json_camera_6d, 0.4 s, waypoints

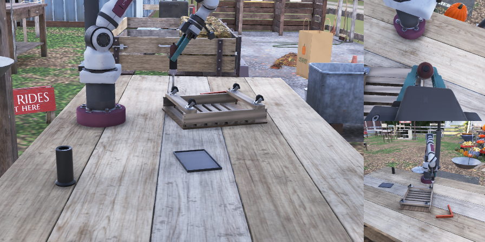R -34 -240 1779, -57 82 7, -28 -28 92, 29. Camera 475, 2 -96 -28
{"arm": {"position": [-0.034, -0.240, 1.779], "rotation": [-0.773, -0.502, -0.387, -0.281, -0.276, 0.919], "gripper": 0.029}}

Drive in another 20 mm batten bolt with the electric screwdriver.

{"arm": {"position": [-0.035, -0.236, 1.780], "rotation": [-0.773, -0.501, -0.389, -0.283, -0.277, 0.918], "gripper": 0.000}}
